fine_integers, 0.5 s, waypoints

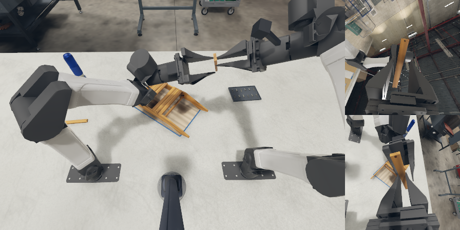R 251 -132 1126, 36 74 -56, 78 9 62, 15. L 297 -125 1073, -7 -95 32, 78 15 61, 41. Camera -90 -1 1392, 55 -1 -84, -2 -100 0
25143,-13233,112585,-14801,-22241,-14023,1499,29730,-12457,107281,11904,4982,-8158,4085

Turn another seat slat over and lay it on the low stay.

25138,-13235,112582,-14794,-22246,-14031,1083,29663,-12799,106879,11981,4990,-8232,4085
